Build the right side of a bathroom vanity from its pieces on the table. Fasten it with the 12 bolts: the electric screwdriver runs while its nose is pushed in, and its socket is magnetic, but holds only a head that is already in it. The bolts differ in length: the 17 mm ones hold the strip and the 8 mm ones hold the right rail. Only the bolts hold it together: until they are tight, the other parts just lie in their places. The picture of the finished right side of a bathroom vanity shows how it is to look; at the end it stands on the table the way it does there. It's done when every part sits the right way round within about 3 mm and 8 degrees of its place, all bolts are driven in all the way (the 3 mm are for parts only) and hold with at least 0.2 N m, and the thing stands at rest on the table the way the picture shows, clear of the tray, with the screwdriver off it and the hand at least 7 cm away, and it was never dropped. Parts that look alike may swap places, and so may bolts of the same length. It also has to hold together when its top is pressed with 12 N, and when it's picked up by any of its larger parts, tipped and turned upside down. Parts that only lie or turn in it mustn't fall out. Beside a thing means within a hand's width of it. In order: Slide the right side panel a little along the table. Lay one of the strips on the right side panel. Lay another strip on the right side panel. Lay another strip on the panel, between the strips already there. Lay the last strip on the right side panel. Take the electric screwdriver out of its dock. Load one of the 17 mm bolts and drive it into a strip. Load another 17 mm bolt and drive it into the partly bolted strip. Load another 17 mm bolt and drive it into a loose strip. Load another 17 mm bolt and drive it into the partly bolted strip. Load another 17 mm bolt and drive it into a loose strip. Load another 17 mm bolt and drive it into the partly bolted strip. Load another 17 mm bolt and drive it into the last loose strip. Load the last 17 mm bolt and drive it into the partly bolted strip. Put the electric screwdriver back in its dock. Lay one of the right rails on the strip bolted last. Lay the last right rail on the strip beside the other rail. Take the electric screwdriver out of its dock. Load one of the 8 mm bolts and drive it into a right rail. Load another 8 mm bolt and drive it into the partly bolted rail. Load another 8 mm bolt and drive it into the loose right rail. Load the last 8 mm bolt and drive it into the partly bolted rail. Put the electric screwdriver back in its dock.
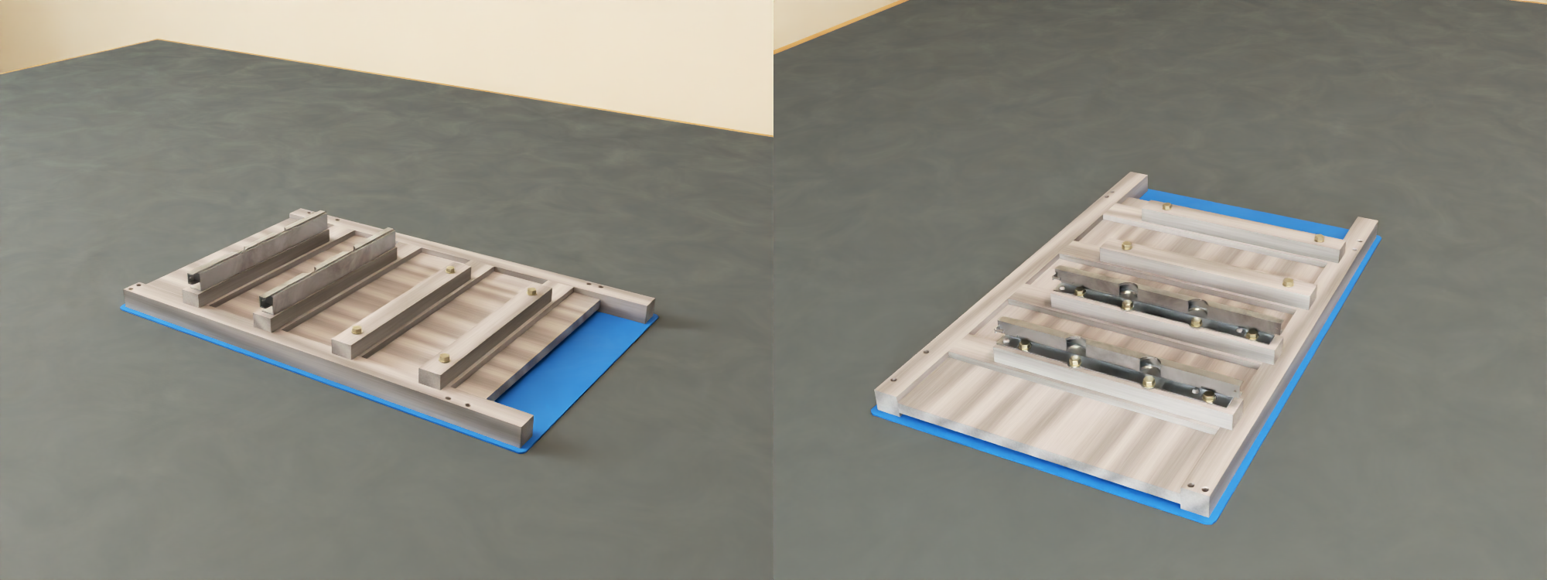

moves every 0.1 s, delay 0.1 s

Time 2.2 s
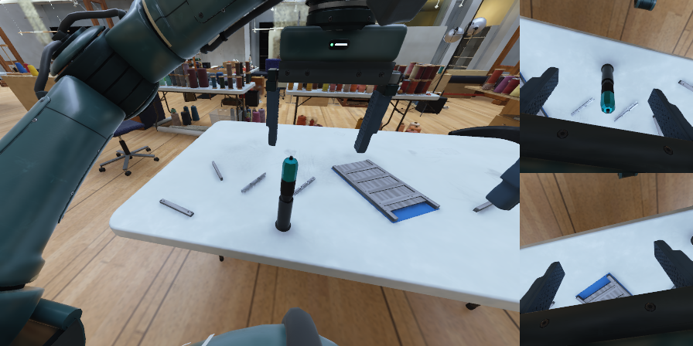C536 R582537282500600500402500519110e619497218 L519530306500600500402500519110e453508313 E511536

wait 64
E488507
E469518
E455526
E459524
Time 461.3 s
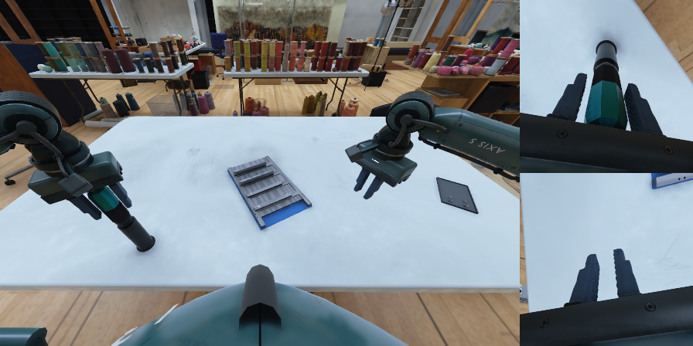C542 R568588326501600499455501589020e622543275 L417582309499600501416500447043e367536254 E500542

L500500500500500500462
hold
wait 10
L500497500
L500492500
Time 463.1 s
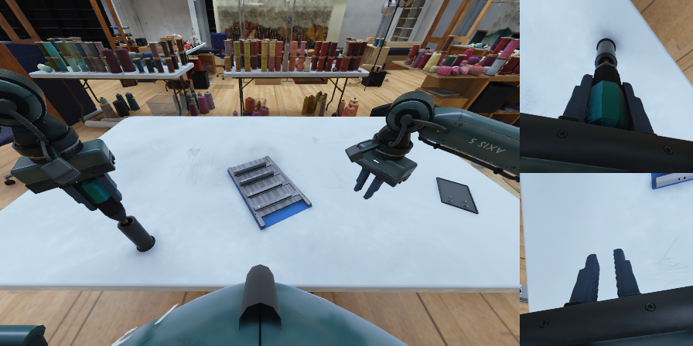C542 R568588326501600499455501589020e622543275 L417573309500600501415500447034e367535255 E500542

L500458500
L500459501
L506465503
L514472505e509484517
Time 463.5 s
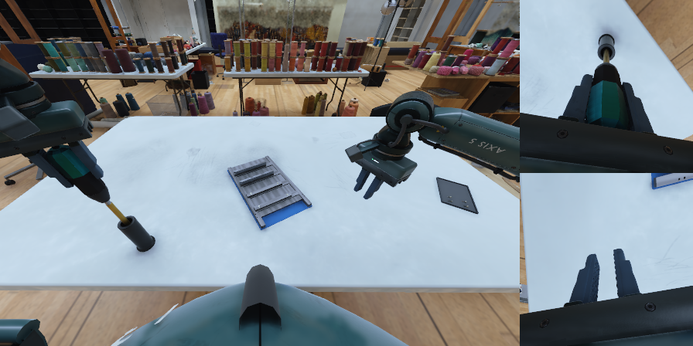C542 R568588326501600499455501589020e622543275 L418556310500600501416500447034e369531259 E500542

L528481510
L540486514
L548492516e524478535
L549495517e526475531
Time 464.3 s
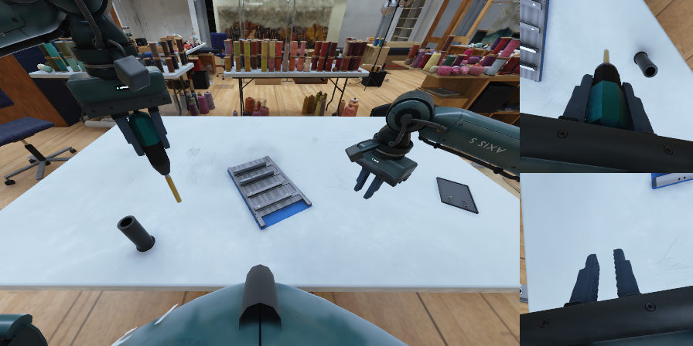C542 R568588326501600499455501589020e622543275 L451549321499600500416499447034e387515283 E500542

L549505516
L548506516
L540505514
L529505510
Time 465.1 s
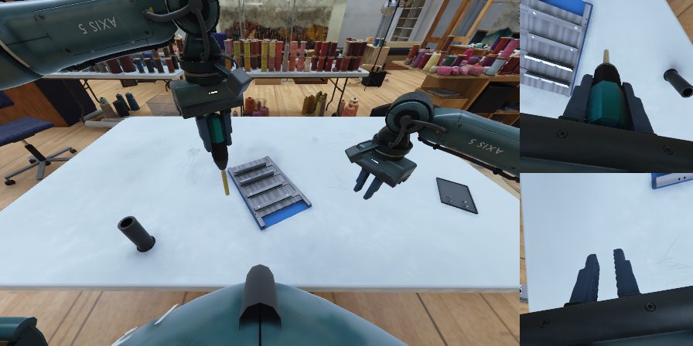C542 R568588326501600499455501589020e622543275 L478553330499600501416500446034e410512299 E500542

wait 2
B501497500
B503493500
B504487500
B506482500
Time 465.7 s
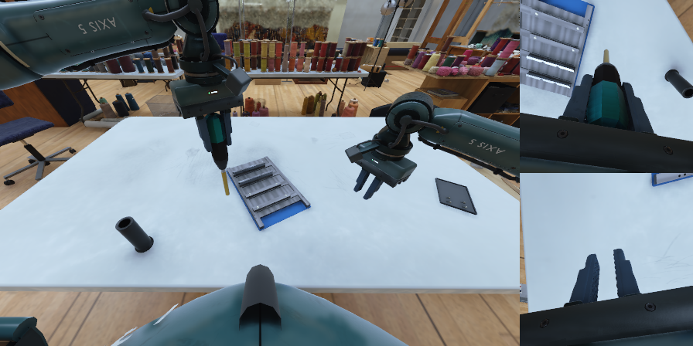C542 R568588326501600499455501589020e621543275 L478553330500600501415500447034e410512299 E500542

B507478500
B509474500
B510470500
B511467500
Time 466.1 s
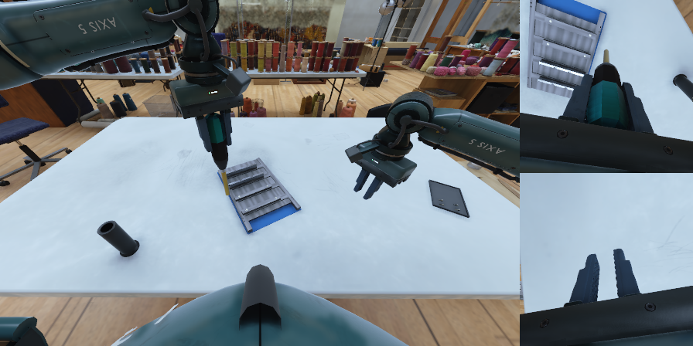C542 R568588326501600499455501589020e620543275 L478553330500600501415500447034e409512299 E500542

B511465500
B512464500
B512463500
B513461500
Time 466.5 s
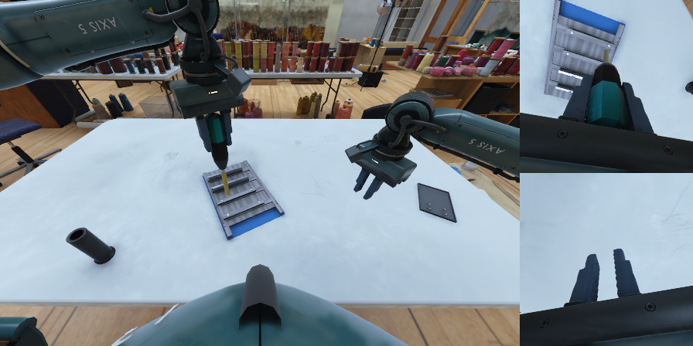C542 R568588326501600499455501589020e620543275 L478553330500600501415500447034e408512299 E500542

B513462500
B512463500
B511465500
B511468500
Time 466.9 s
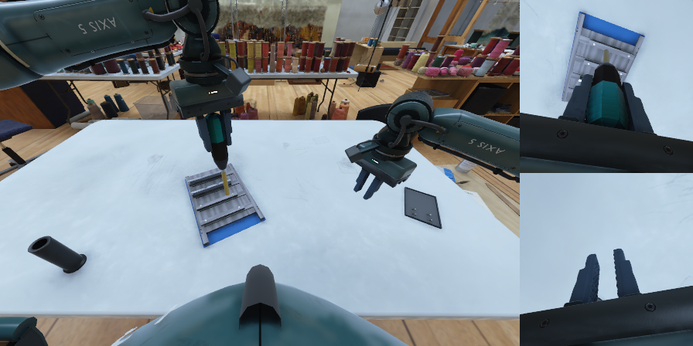C542 R568588326500600499455501589020e620543275 L478553329499600501415500447034e408512299 E500542

B510470500
B509473500
B508477501
B506482500
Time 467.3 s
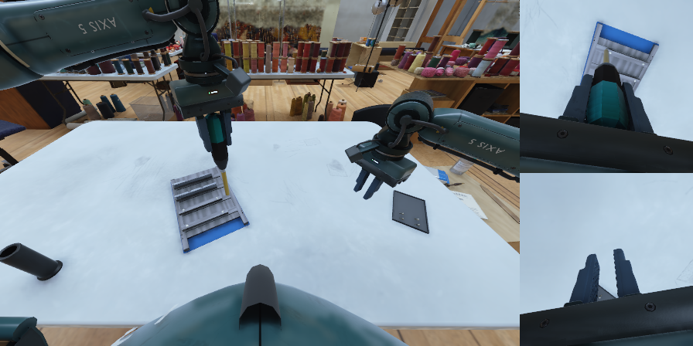C542 R567588326500600499455501589020e620543275 L478553330499600501415500447034e409512299 E500542

B504487500
B503492500
hold
L499499500
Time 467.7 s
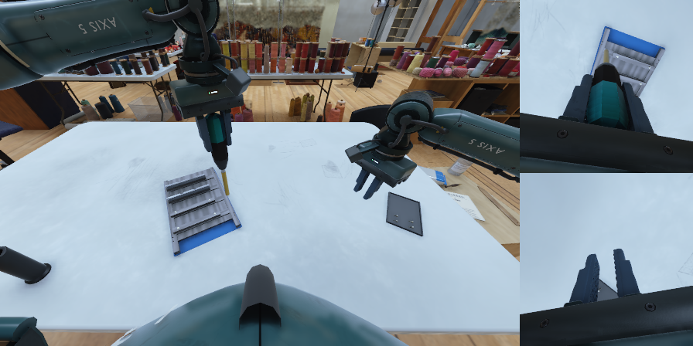C542 R568588326500600499455501589020e622543275 L478553330499600501415500447034e410512299 E500542

Le500497498
hold
hold
hold
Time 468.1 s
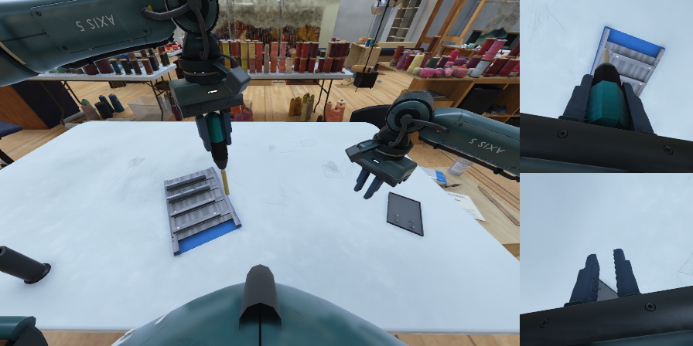C542 R568588326501600499455501589020e622543275 L478553329500600501416500447034e410511299 E500542

hold
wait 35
R504501500500509500500 L503490502
R509503500500522500500 L508479504
R515506500500535500500 L522476511
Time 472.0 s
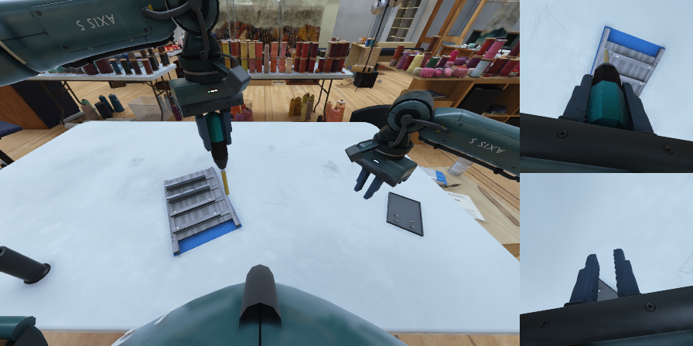C542 R568588326501600499459501591020e622543275 L478552330499600501416500446034e411511299 E500542

R519507500500545500500 L535483518
R522508500500551500500 L543496523
R522508500500552500500 L543510523
R522508500500552500500 L532520518
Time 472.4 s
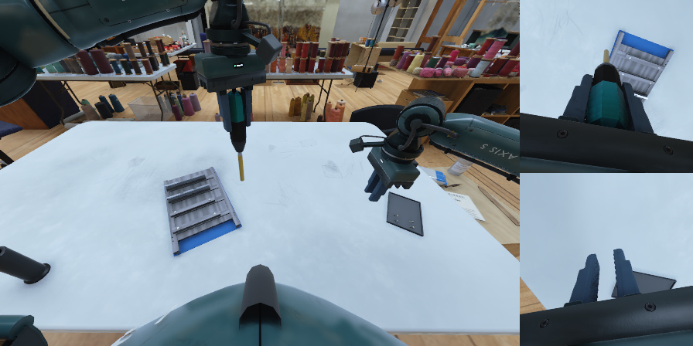C542 R575591326500600499519501598020e625544270 L490545336499600500415500447034e426507303 E500542

R522508500500552500500 L519523511
R522508499500552500500 L508518505
R522508500500552500500e506497487 L502510502
R522509500500553500500
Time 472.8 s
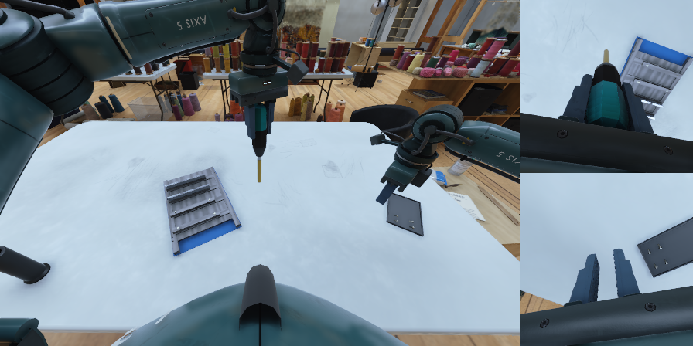C542 R585594326499600499581502559020e628545264 L500553342499600501416500446034e435511306 E500542

R521508500500552499500 L500500500
R522509500500552499500
R522509500500552500500
R521509500500551500500 L500499499
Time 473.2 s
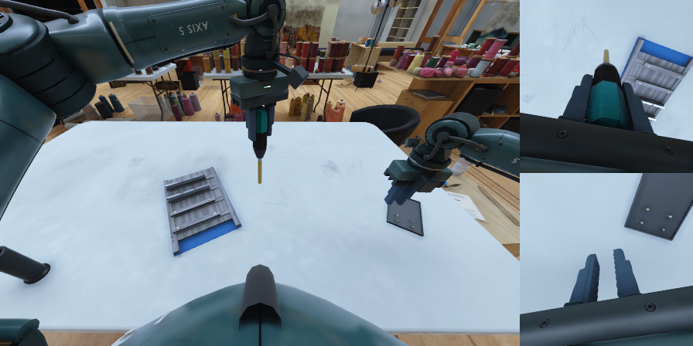C542 R594598326499600499599501486020e630545259 L500554342499600501416500447034e435512306 E500542

R521509500500551500500
R521510500500552500500
R522510500500552499500
R522510500500552499500
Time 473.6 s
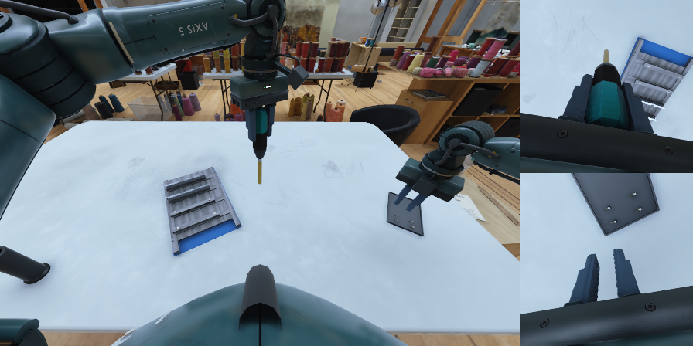C542 R603602326498600500563502422020e631545255 L500554342499600501415500447034e435512306 E500542

R522510500500552500500
R522512499500552500500
R522513499500552500500e501497495
R519514500500544500500
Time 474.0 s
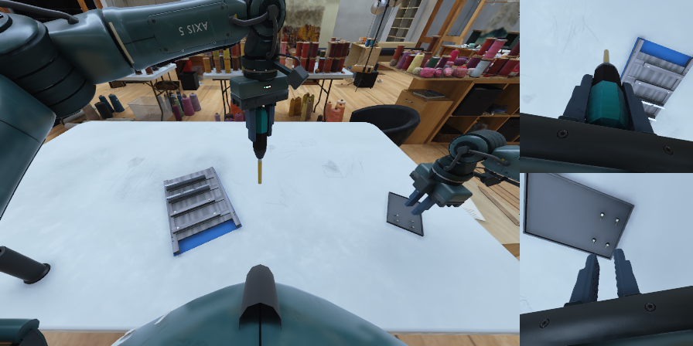C542 R612606326499600501492501400020e632546252 L500554342499600501415500447034e435512306 E500542

R513513500500532500500
R507510500500519499500
hold
hold
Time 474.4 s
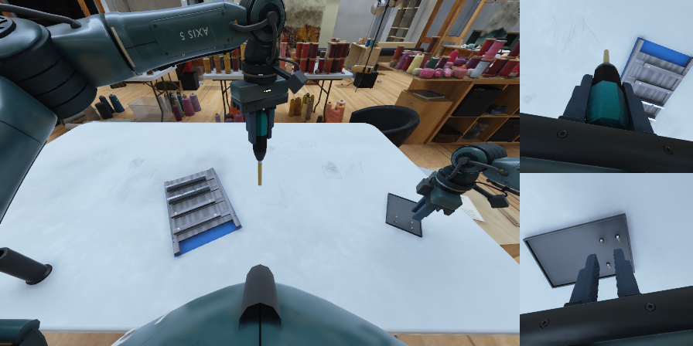C542 R618613325500600501445501417020e632547251 L500556342499600501415500447034e435513307 E500542

R500499500500500500500
R500500500
hold
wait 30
R500500500500500500490
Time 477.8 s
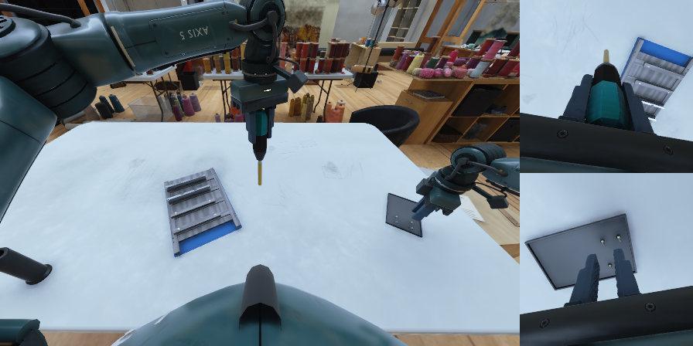C542 R619613325500600501444501417020e632547252 L500556342499600501415500447034e435513307 E500542

R500504501
R500508503
R500514503500501500500
R500517502
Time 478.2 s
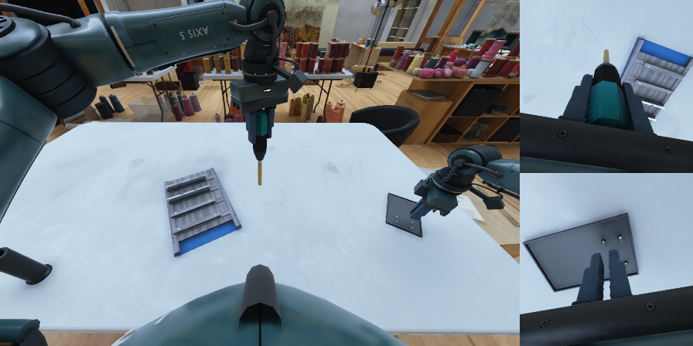C542 R619615326500600501444501417009e631548252 L500556342499600501415500447034e435513307 E500542

R500516500
R500511500
R500508500
R500507500
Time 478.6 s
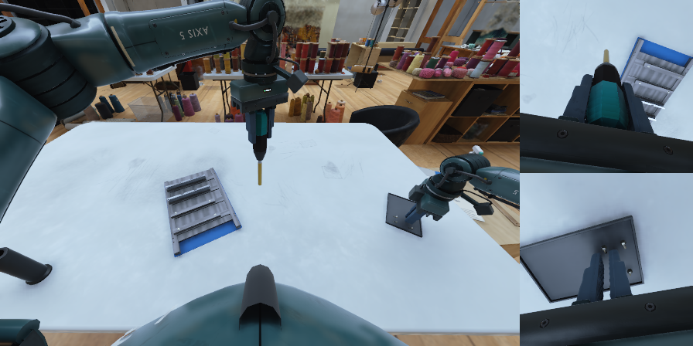C542 R618621327500600501443501418009e631549254 L500556342499600501415500447034e435513307 E500542

R500505500
R500503500
hold
hold
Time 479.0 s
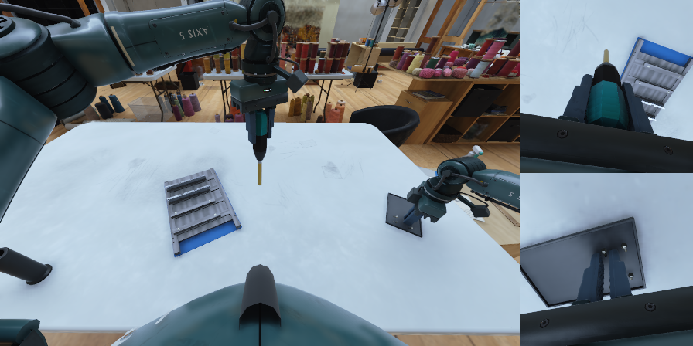C542 R618623327500600501443501418009e631550254 L500556342499600501415500447034e435513307 E500542

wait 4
R500500500500500500503
R500501500500500500503
R500501500500500500495
hold
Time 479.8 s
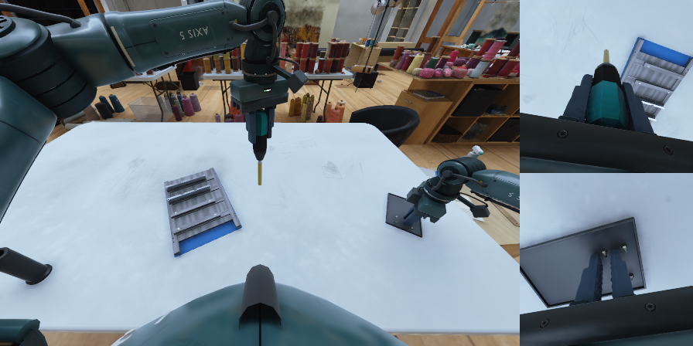C542 R618624327500600501443501418008e631550254 L500556342499600501415500447034e435513307 E500542

hold
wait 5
R501500499
R502500499
R502500498
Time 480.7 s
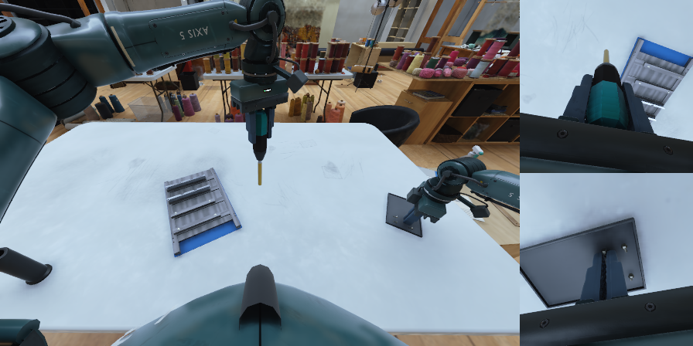C542 R619624327500600501443501418004e631550254 L500556342499600501415500447034e435513307 E500542

R502500499
R501500499
hold
R500500500500500500495
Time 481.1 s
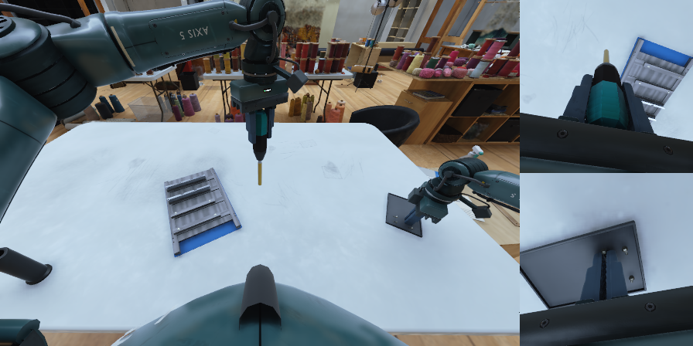C542 R619624326500600501443501418004e631550254 L500556342499600501415500447034e435513307 E500542

R500500500
hold
hold
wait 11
R500496500
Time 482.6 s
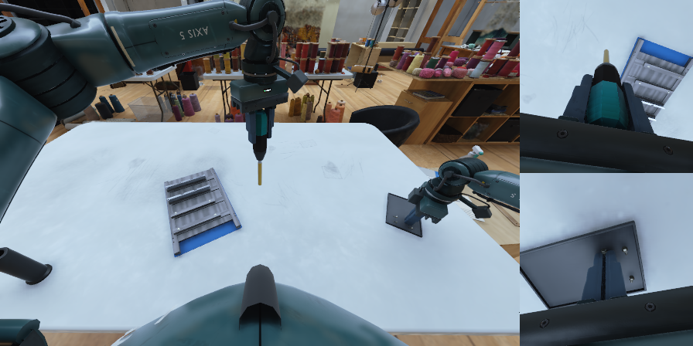C542 R619624326500600501443501418002e631550254 L500556342499600501415500447034e435513307 E500542

R499491500500499501500
R493484500501494502500
R484480501501486505500
R471480504501475509500
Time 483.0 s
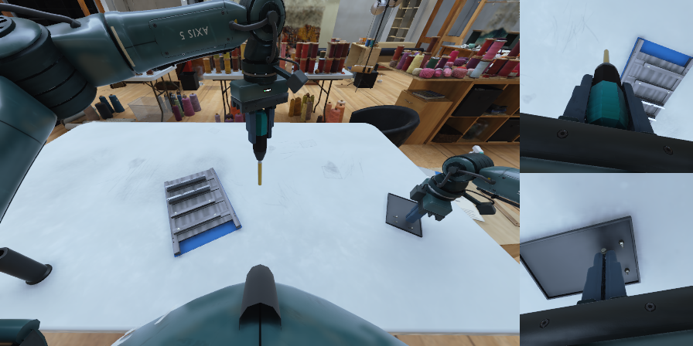C542 R617619326498600502448501414002e631549253 L500556342499600501415500447034e435513307 E500542

R461483505503466512500
R457487505505463513500
R455489505507462513500
R455492505509461513500
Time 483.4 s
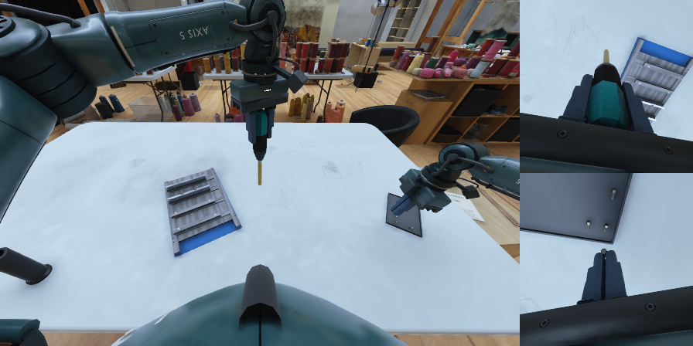C542 R601612328481598502494501400002e631549255 L500556342499600501415500447034e435513307 E500542

R455493505511461514500
R455494505512463514500
R455495506514463514500
R456496506517464514500e495506511
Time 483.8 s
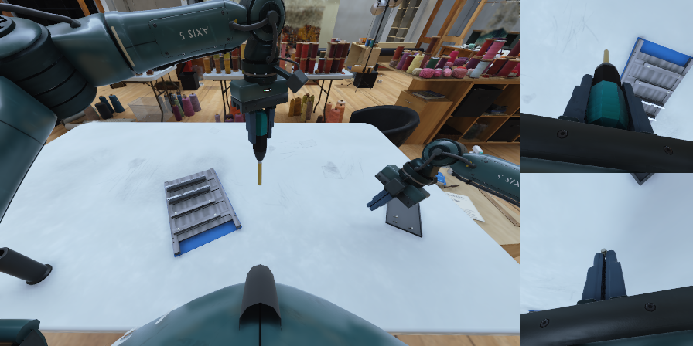C542 R582609331461592501545520413002e629551259 L500556342499600501415500447034e435513307 E500542

R456496505519465514500
R457495505520466513500
R456495505522466514500
R456497505523468514500
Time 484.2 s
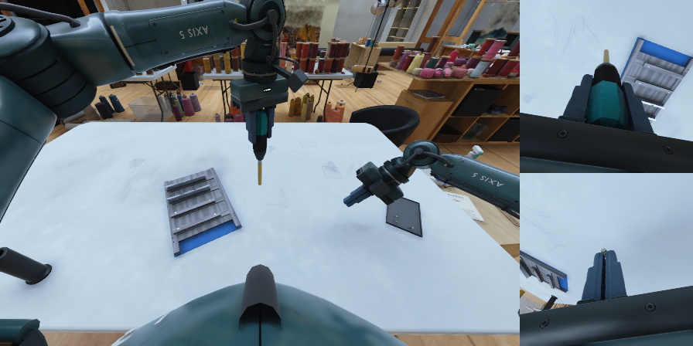C542 R564607333443582501574551456002e626555264 L500556342499600501415500447034e435513307 E500542

R457497505525470514500
R457497505527471514500
R457497506528472513500
R457497506530473513500
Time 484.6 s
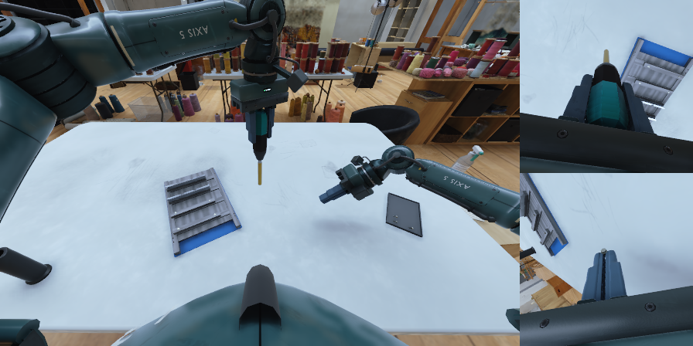C542 R545606335428569500569572512002e622561269 L500556342499600501415500447034e435512307 E500542

R456497505531474514500
R457497505532477514500
R458497506533479514500
R458497506534480513500
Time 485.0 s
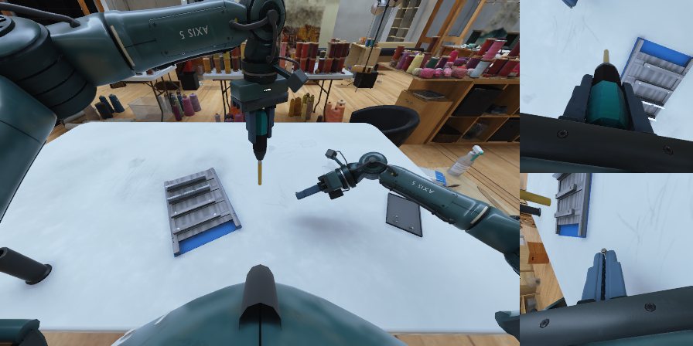C542 R527605338416554500541565564002e615571274 L500556342499600501415500447034e435512307 E500542

R457497505536481513500
R457498505537483513500
R458498504536485513500
R467498504529489511500
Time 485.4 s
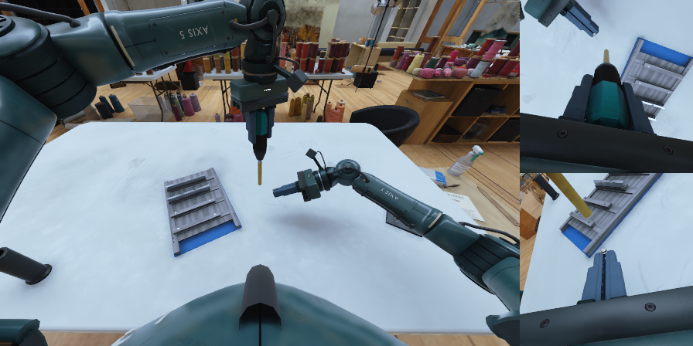C542 R509604341407537500510526596002e604582278 L500556342499600501415500447034e435513307 E500542

R476499503522493508500
R487499501512497505500
hold
R500500500501500500500
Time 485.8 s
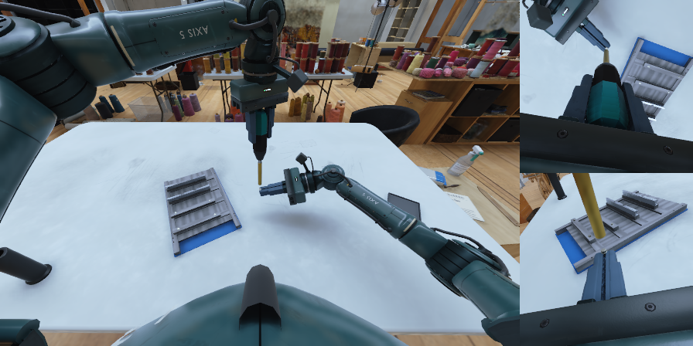C542 R500603342404527500500500600002e596589280 L500556342499600501415500447034e435513307 E500542

hold
hold
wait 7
L500502499
L501507499
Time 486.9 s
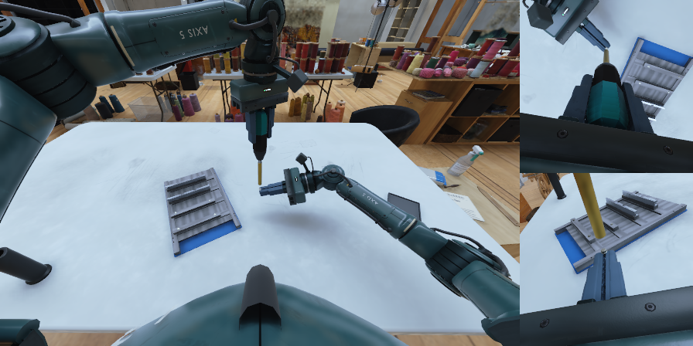C542 R500603342404527500500500600002e596589280 L500556342499600501415500447034e435513307 E500542

L501509499
L500507499
R501499500 L499505499
L500504499
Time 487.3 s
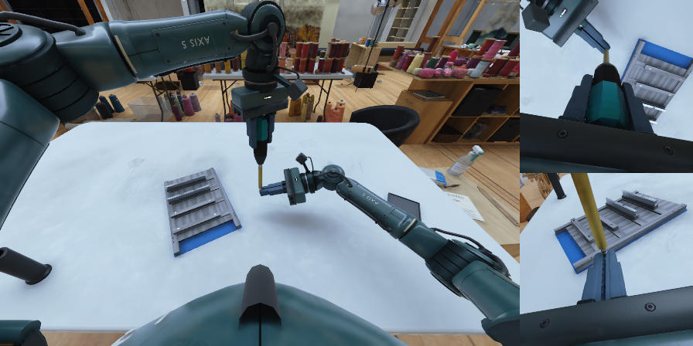C542 R500603342404527500500500600002e596589280 L500559341499600501415500447034e434514307 E500542

R500499500 L500504500
L500504500
L500505500
L500506500
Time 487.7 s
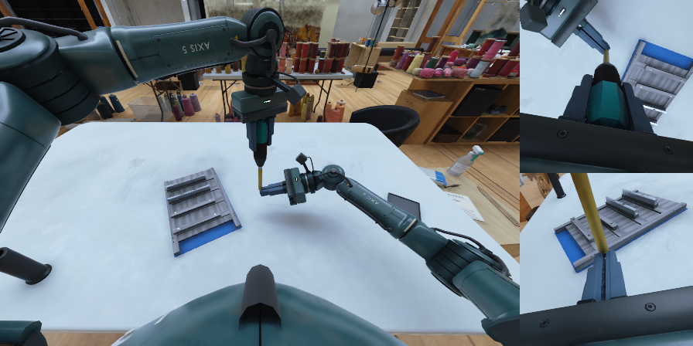C542 R500604342404528500500500600002e596589280 L500561341500600501416500446034e434515307 E500542

R500497500500500502500 L500506500
R499496500500500504500 L500505500
R499497499500500508500
R498497500500500512500 L500503499
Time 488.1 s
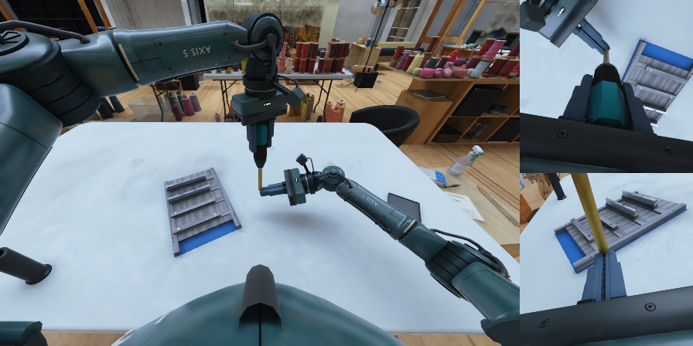C542 R500604342403526500500500600002e596590279 L500562341499600501416500446034e434516308 E500542

R498497500500500515500
R498497500501500515500 L500503500
R499497499500500512500
R499497499500499508500
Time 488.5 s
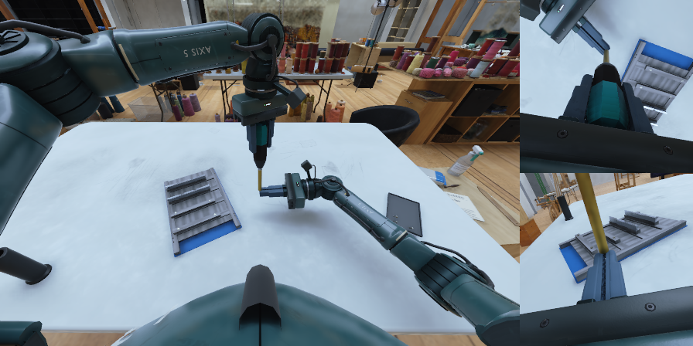C542 R500604342400507501501500600002e591596276 L500562341499600501416500446034e434515308 E500542

L500502499
L500500500
R499497500500500501500 L501499500
L501500500
